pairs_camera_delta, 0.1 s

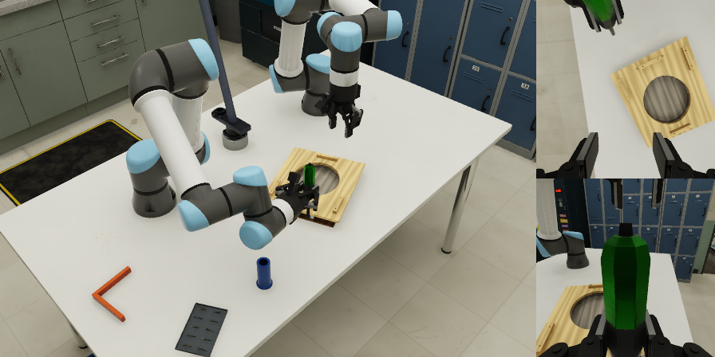R 113 28 1447, 52 -39 76, 85 32 -42, 30. L 207 -149 1461, 4 76 65, -63 -48 61, 54. Camera 1202, -3 -76 -65

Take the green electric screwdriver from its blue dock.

R: position x=+22 y=-16 z=+20 rotation rx=+0.0 ry=-0.7 rz=-0.6 grip=-11 | L: position x=-30 y=+18 z=-38 rotation rx=-0.5 ry=-6.7 rz=-5.2
